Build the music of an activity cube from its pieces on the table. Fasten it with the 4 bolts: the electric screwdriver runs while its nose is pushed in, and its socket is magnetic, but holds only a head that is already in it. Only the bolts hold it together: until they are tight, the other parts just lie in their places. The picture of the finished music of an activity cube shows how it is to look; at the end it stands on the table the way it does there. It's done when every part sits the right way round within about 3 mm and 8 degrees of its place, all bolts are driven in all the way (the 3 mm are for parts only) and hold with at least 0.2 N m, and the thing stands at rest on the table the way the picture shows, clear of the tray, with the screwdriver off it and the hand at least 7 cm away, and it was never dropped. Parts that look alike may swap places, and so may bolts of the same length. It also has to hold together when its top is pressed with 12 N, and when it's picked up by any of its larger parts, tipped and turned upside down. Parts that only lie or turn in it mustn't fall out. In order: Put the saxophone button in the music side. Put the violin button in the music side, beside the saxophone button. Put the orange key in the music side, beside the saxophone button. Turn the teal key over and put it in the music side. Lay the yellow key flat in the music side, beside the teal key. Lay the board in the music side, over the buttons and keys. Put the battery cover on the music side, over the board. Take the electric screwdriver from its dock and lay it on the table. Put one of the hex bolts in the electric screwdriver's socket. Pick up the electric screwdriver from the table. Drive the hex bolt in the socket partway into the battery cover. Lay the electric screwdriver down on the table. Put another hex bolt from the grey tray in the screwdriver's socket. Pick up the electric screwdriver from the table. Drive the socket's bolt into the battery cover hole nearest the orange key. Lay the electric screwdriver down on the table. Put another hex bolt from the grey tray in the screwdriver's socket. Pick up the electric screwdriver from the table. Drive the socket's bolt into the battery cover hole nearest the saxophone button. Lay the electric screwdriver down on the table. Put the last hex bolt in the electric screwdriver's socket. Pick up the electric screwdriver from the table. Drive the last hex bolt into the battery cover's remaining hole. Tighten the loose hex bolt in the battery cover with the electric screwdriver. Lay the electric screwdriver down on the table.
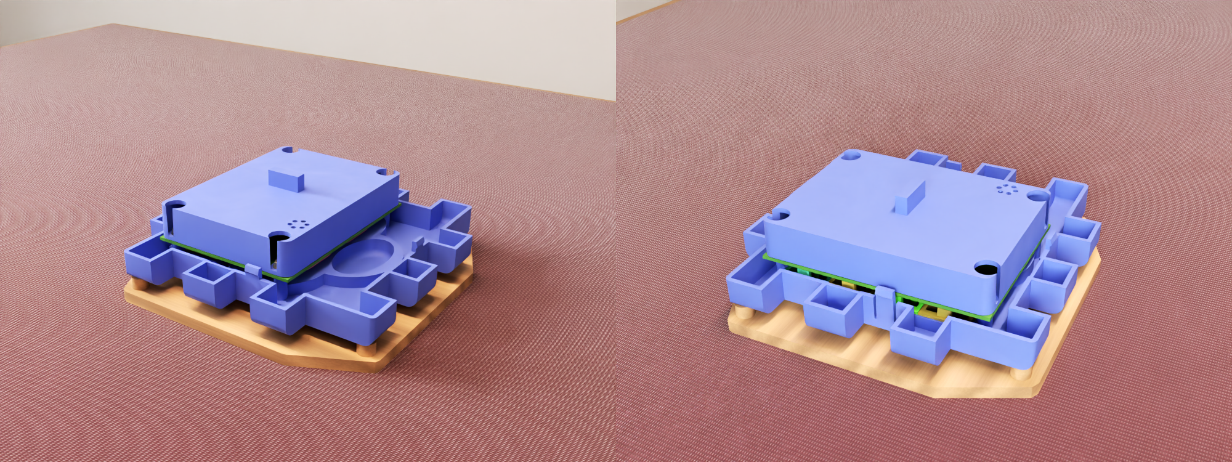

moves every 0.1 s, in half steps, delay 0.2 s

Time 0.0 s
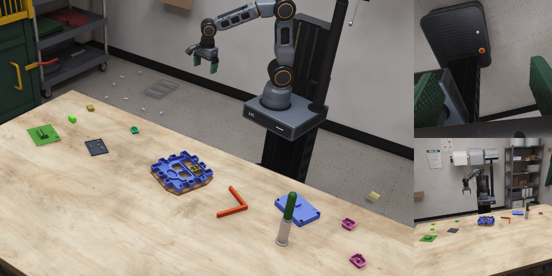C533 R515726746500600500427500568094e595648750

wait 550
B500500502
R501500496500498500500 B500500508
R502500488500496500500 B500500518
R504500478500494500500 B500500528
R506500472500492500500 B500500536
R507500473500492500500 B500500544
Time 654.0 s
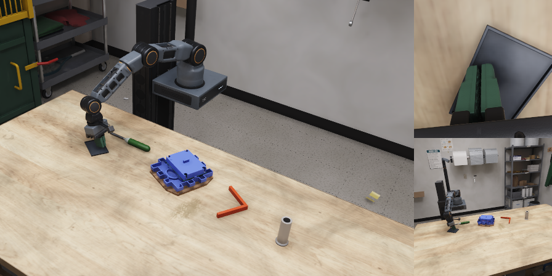C533 R405795674520597489453500412003e446709735

R500482500
R499476502503504499500
R500474506505512498500
R499472510511526498500
R498472516518538498500
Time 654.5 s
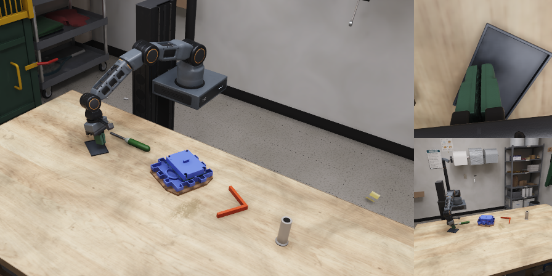C533 R405791674520597490450501413003e447706736

R500474519522548497500
R499476521527554497500
R499476521528556499500
R498478523527558501500
R498478523528558504500
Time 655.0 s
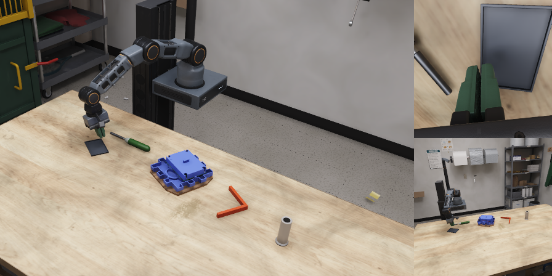C533 R404784679520598500420517442003e447703737

R498482523528558504500
R499490521528558506500
R499496521526558509500
R499498521528558512500
R499498521528556512500
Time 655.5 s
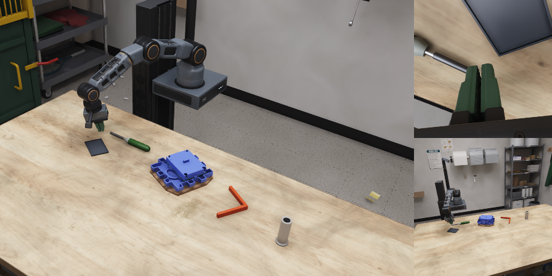C533 R404779685520597514402521497003e448702737

R497500520527556514500
R497498520526556516500
R499498521527556518500
R499500521527554520500
R499504521526554522500
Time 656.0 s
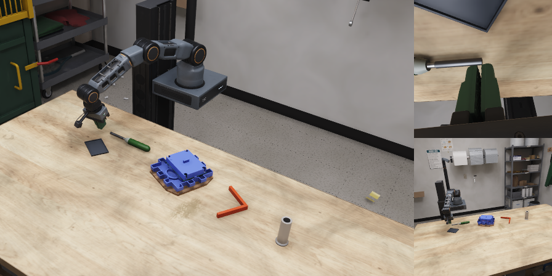C533 R403779691519594528414502551003e448704736

R497506520525554524500
R497510520525554526500
R499514521527554526500
R499518521526554528500
R497522520525552530500
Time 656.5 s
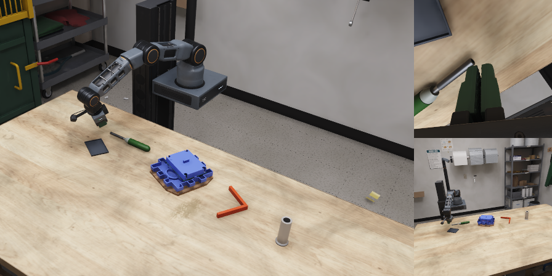C533 R403781696517589541453471583003e448706735

R497522520525550532500
R499522521524550534500
R500522517521544531500
R502524513517534525500
R502522507510524519500
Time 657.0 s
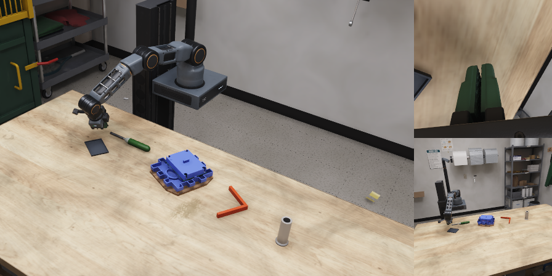C533 R402786702515583554507445583003e447712734

R503520503507514511500
R504516499502506505500
R505512498
R503506499
hold
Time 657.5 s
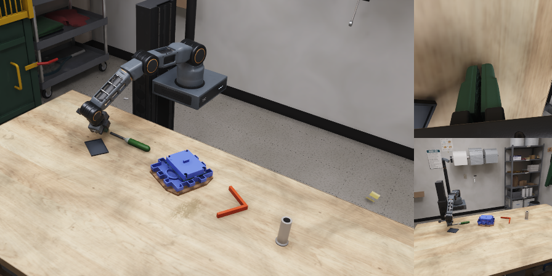C533 R403792703514580558526441576003e447717733

hold
R500500500
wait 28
R503502499
R504504499501502498500
R504506499499502497500
R504506499499502497500
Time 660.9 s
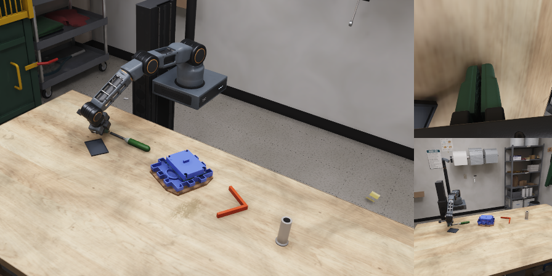C533 R404793703514581558526441576003e447718733

R505506498
R505504498500502500500
hold
R503500499
R503500497
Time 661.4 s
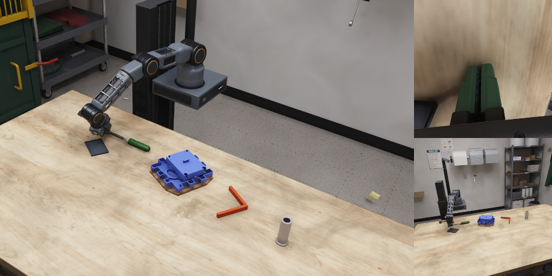C533 R405794702516581557527441576003e447719732

R503502499503500503500
R502502501504500508500
R500502500501500509500
R503500499499502510500
R503500499491504514500
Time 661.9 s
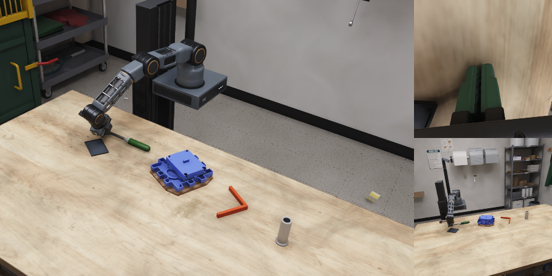C533 R405794702513580558529441575003e448719732

R501500496481504519500
R501498498474504520500
R501498498472504520500
R501498498469504521500
R501498498469504521500
